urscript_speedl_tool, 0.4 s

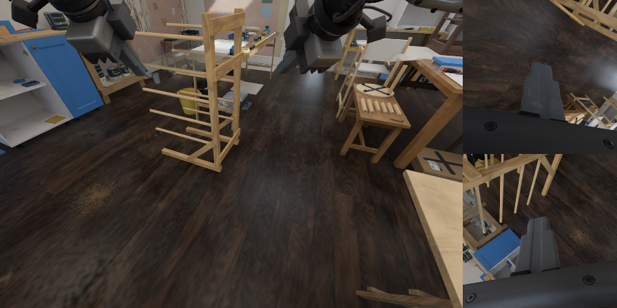R 114 118 413, -24 72 66, 17 70 -70, 0. L -194 116 396, 10 84 53, 4 -53 85, 0. Base. Head 4 42. Camera 429, 0 67 74, 100 0 0

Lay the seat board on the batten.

speedl(in_tool([0.050, 0.018, -0.021, 0.01, 0.07, 0.07]), a=5) # right
rq_move(255) # right
speedl(in_tool([-0.053, 0.015, 0.015, 0.00, -0.06, 0.09]), a=5) # left
rq_move(255) # left
set_base([-0.186, -0.015, 0.389])
set_head([0.00, 0.00])
